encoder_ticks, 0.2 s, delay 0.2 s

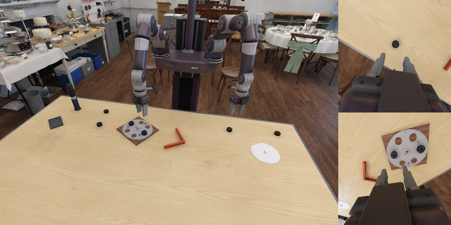R joints 0 64 -12 96 1 33 33, 521 -186 180, -1 1 -100, -55 -84 0, 44. L joints 29 34 31 101 0 13 0, 363 356 156, 0 0 -100, 48 -88 0, 52. Torso joints 809. Base. Camera 1291 119 782, -79 -15 -59, -20 98 2
2048,2772,1906,3145,2064,2423,2420,44,2375,2440,2403,3199,2047,2200,2052,52,809,0,0,2048

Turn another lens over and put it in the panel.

2048,2773,1906,3144,2064,2424,2419,44,2377,2504,2421,3157,2044,2160,2053,52,808,0,0,2048
